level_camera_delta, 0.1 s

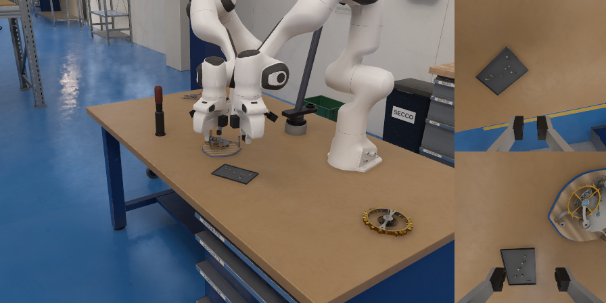R -40 593 1506, -1 100 0, 56 1 83, 61. L 72 532 1324, 0 100 0, 33 0 -95, 16. Camera 713, 1 40 92, 100 -2 0

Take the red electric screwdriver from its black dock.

R467478538501502499500 L468523531500512501500
